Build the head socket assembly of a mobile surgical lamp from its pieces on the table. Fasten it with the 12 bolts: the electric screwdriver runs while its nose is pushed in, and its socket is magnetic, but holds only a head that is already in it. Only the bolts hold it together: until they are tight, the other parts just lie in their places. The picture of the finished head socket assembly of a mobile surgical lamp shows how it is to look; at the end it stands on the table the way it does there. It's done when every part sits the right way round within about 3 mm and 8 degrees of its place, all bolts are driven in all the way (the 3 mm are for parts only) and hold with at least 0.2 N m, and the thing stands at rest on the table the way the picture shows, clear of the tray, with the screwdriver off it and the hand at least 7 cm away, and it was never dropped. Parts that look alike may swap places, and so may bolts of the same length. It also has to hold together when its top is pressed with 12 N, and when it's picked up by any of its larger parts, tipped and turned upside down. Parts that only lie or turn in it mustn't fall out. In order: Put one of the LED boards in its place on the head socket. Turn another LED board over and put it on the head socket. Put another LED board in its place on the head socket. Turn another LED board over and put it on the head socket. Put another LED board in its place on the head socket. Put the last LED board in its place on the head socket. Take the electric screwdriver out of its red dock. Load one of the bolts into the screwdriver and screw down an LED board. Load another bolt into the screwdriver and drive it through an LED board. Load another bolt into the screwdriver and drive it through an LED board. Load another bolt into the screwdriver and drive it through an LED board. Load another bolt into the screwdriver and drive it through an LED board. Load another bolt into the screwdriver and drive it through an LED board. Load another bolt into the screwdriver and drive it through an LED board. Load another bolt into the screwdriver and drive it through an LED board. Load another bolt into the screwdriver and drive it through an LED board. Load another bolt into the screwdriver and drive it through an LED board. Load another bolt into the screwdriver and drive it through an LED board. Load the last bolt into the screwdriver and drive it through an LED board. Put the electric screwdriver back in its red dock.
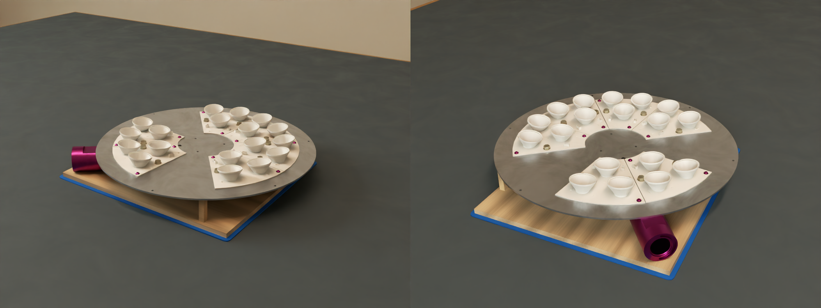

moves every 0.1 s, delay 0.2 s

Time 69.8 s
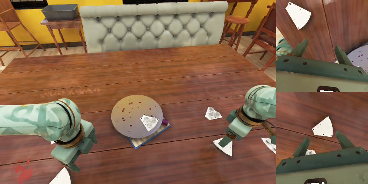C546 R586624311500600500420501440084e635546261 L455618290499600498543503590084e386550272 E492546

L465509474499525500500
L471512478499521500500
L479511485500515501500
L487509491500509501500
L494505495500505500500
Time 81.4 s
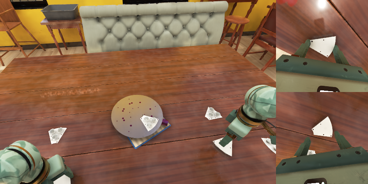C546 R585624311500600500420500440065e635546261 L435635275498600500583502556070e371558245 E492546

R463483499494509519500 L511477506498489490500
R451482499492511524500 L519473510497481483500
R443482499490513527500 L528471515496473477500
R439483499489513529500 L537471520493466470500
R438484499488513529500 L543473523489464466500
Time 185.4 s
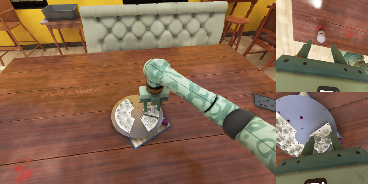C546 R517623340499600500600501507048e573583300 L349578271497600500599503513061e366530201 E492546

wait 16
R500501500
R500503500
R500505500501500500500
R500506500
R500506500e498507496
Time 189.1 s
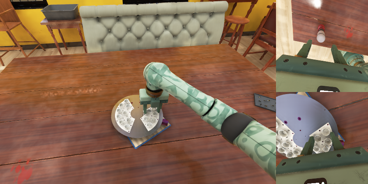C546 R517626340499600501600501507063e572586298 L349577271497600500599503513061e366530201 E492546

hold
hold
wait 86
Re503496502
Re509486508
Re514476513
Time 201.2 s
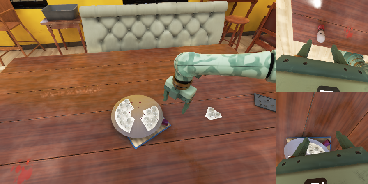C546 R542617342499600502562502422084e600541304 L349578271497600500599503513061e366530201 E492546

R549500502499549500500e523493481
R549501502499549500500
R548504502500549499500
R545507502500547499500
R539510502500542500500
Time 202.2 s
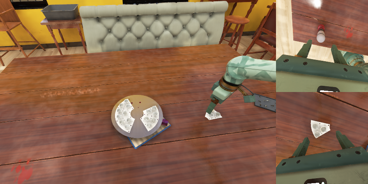C546 R587623347500600501418501443084e621540287 L349578271497600500599503513061e366530201 E492546

hold
R499499500
hold
hold
hold
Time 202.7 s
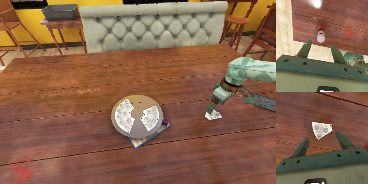C546 R588624348501600500415501447084e621541287 L349578271497600500599503513061e366530201 E492546

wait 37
R500500499500500500478
R501501499
R501504499
R501508498500499500500e499500502
R501512498
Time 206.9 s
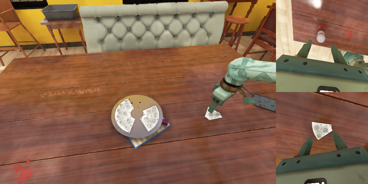C546 R588625348501600500415501447062e621541287 L349578271497600500599503513061e366530201 E492546

R501514498500499500500
R501515498500499500500
R501513498
R500509499
R500506500
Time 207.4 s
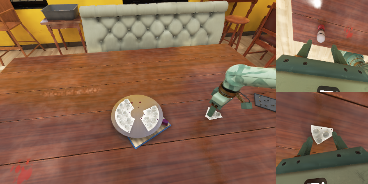C546 R589631346501600500416501445062e620542288 L349577271497600500599503513061e366530201 E492546

R500504500
hold
hold
R500500499500500500483
hold
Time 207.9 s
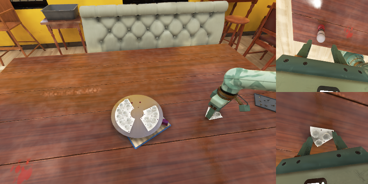C546 R589634346501600500416501445062e619544289 L349577271497600500599503513061e366530201 E492546

hold
R500500500500500500495
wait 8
R500499500
R500496500
R499492500501499500500
R494485500500497500500
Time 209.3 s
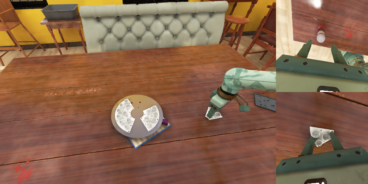C546 R589634346501600500416501445048e619543289 L349577271497600500599503513061e366530201 E492546

R487478501500495500500
R477474503500491500500
R467473504500487500500
R458478505500485500500
R453486506499484500500e476491522
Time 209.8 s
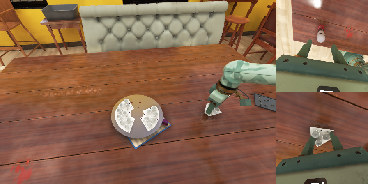C546 R583625347501600501421501439048e619540289 L349577271497600500599503513061e366530201 E492546

R449493507499483500500
R447497507500484501500
R446499506501484501500
R446499507501483500500
R446500506500483500500
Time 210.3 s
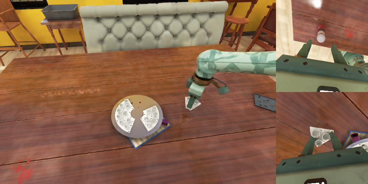C546 R557619350501600500443501418048e606538301 L349578271497600500599503513061e366530201 E492546

R445500506500483500500
R446500507501483501500e456503516
R446500508501483501500
R447500507501484500500
R448501507501484500500
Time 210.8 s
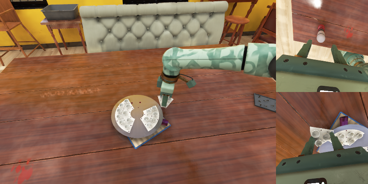C546 R527619353501600500472501404048e583540311 L349578271497600500599503513061e366530201 E492546

R454503507501485501500
R461507505501487501500
R472508504501490500500
R483507503501494500500
R492504502501497500500
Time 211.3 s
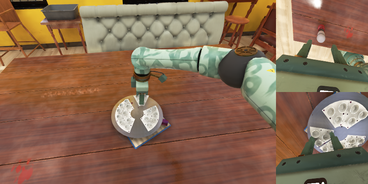C546 R499621356500600501503501400048e555547314 L349578271497600500599503513061e366530201 E492546

hold
hold
hold
hold
hold
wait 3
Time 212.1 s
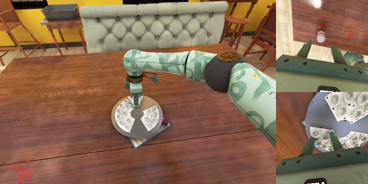C546 R496623356500600502507501400048e552548313 L349578271497600500599503513061e366530201 E492546

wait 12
R500500500
R500501500
R501502500
R501504500499500500500
R501505500
R501505499
R501505499
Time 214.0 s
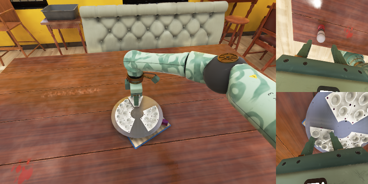C546 R496624356500600500507500400048e551550313 L349578271497600500599503513061e366530201 E492546

R501504500
R500503500
hold
hold
hold
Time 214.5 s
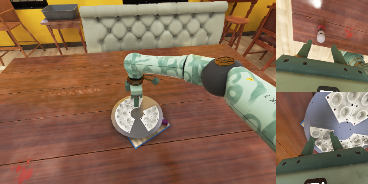C546 R496626356500600500507500400048e551551313 L349578271497600500599503513061e366530201 E492546

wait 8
R500500500500500500514
R500500500500500500507
hold
hold
hold
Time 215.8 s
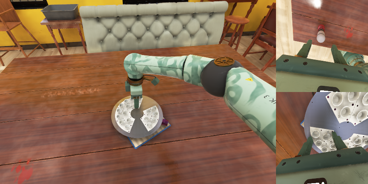C546 R496627357500600501507500400055e551551313 L349578271497600500599503513061e366530201 E492546

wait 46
R501497499
R501494499
R503488497
R507483494
R514481488e525481504
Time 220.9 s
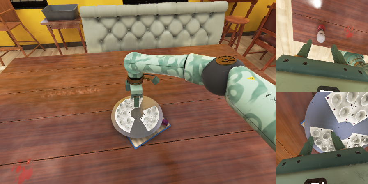C546 R496625356500600501507501400055e552550313 L349578271497600500599503513061e366530201 E492546

R523482482
R530486476
R536490472
R539493469 L500500499
R539494468
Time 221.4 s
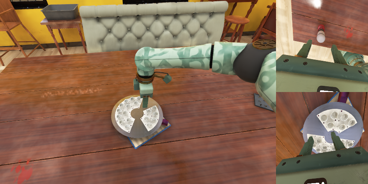C546 R507616347500600501507501400055e567541314 L349578271497600500599503513061e366530201 E492546

R536495471
R532496474
R524497480
R515498487
R508499493
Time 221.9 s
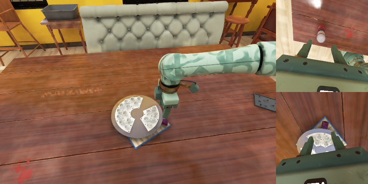C546 R526613332500600501507501400055e591536309 L349578271497600500599503513061e366530201 E492546

R503500497500500500500
R501500499
hold
hold
hold
hold
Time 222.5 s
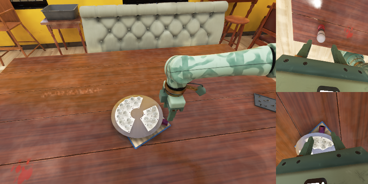C546 R529613330500600501507501400055e596536306 L349578271497600500599503513061e366530201 E492546

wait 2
L499502500
L498505501
L498512502
L498519502
L498527502501501500500
L499532501
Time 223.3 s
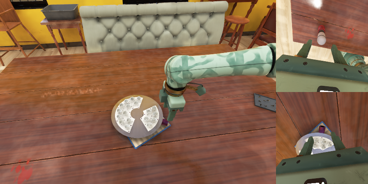C546 R529613330500600501507501400055e596536306 L348582272497600500599503513061e366530201 E492546

L500532500
L500530500500500501500
L500525500
L500519499
L500512499
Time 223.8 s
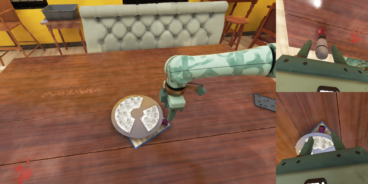C546 R529613330500600501507501400055e596536306 L347600273496600500599503512061e365532202 E492546

L500506499
L500503499
hold
hold
L500499500500500500460
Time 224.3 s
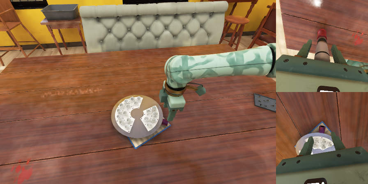C546 R529613330500600501507501400055e596536306 L347604272496600500599504512061e365533203 E492546

L500499500500500500460
L500499500500500500460
L500499500500500500490
L500499500500500500490
L500499500500500500490
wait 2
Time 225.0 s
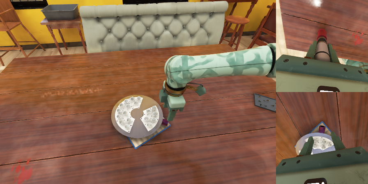C546 R529613330500600501507501400055e596536306 L347604272497600500599503512032e365533203 E492546

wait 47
L500498499
L500496499
L500491500
L500486500
L500478499
L500471499
L501467499
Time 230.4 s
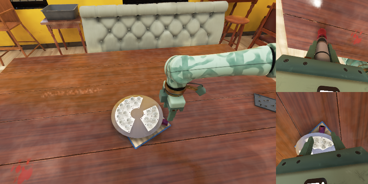C546 R529613330500600501507501400055e596536306 L347600272497600500599503512032e365532202 E492546

L501464500e500501499
L500465500
L500469500
L501477500
L501484500
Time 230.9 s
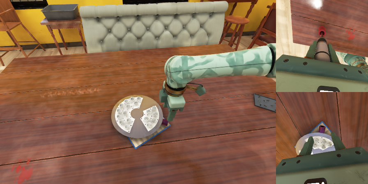C546 R529613330500600501507501400055e596536306 L347581272497600500599503512032e366531202 E492546

L500492500
hold
hold
hold
hold
hold
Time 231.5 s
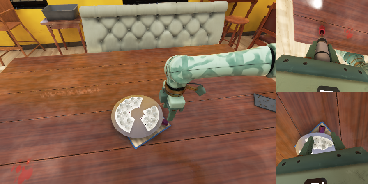C546 R529613330500600501507501400055e596536306 L347577273497600500599503512032e366531203 E492546

B500497500
B500490500
B500481500
B500473500
B499465500
B499457500
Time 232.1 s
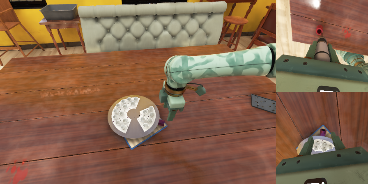C546 R529613330500600501507501400055e595536306 L347577273497600500599503512032e364531202 E492546

L502497499 B500450500
B500444500
B499440500
B499437500
B500436500
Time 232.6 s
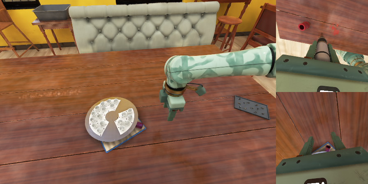C546 R529613330500600501507501400055e593536306 L347577273497600500599503512032e362531202 E492546

B500435500
B499436500
B499438500
B499441500
B499446500
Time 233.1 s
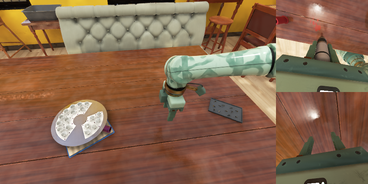C546 R529613330500600501507501400055e592536306 L347577273497600500599503512032e362531202 E492546

B500452500
B500459500
B500467500
B500475500
B500484500
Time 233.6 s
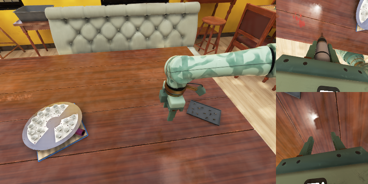C546 R529613330500600501507501400055e594536306 L347577273497600500599503512032e363531202 E492546

B500493500
hold
hold
hold
hold
